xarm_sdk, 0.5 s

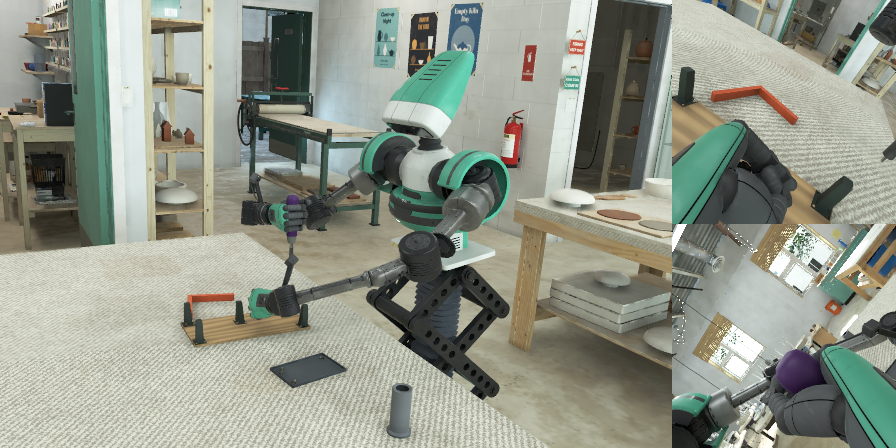R 411 -13 300, -86 49 11, 50 86 9, 0, tips 36 63 103, 20 35 71, 5 36 68, -9 33 63, -22 32 60. L 536 9 56, -62 -60 -50, -70 71 1, 0, tips 21 -44 81, 17 -47 124, 6 -43 74, -10 -40 66, -22 -39 60. Base. Camera 1165 1436 686, -48 -84 -25, -88 48 5
right.set_servo_cartesian([410.9, -12.8, 300.0, 37.4, -81.7, -67.3])
right.set_gripper_position(0)
right.move_thumb(35.5, 62.6, 103.3)
right.move_index(19.7, 35.3, 71.4)
right.move_middle(5.5, 36.2, 68.2)
right.move_ring(-9.1, 32.6, 62.8)
right.move_little(-21.8, 31.6, 59.6)
left.set_servo_cartesian([535.5, 9.2, 56.3, 179.1, -59.7, -134.6])
left.set_gripper_position(0)
left.move_thumb(20.6, -43.9, 80.5)
left.move_index(17.4, -46.7, 124.2)
left.move_middle(5.7, -43.5, 73.9)
left.move_ring(-9.6, -39.9, 66.0)
left.move_little(-22.2, -39.2, 59.8)
base.move(0.0, 0.0, 0.0)

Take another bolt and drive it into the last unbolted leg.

right.set_servo_cartesian([409.2, -3.5, 277.3, 39.0, -82.0, -68.9])
right.move_thumb(34.2, 64.9, 102.2)
right.move_index(21.7, 45.2, 55.3)
right.move_middle(6.0, 45.2, 57.2)
right.move_ring(-10.1, 43.6, 54.8)
right.move_little(-22.4, 42.0, 49.0)
left.set_servo_cartesian([535.3, 9.1, 56.4, 179.1, -59.7, -134.6])
left.move_thumb(20.6, -44.0, 80.6)
left.move_index(16.9, -48.3, 125.0)
left.move_middle(5.7, -43.5, 74.0)
left.move_ring(-9.6, -39.9, 66.1)
